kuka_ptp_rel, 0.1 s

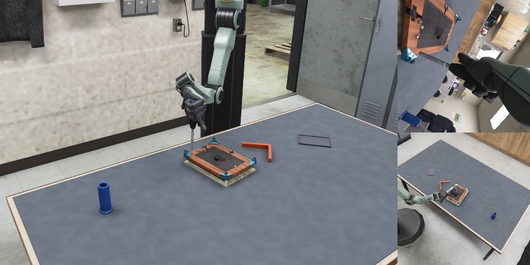R joints 30 20 104 45 -58 -120, 748 -244 209, 84 -49 -23, 50 87 -2, 0, tips 81 114 94, 28 40 87, 7 36 72, -16 37 60. Torso joints 537. Base. Camera 2132 -265 836, -90 5 -44, 5 100 1

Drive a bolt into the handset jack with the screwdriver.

PTP_REL {A1 -0.03, A2 0.14, A3 0.34, A4 -2.61, A5 0.14, A6 5.13}
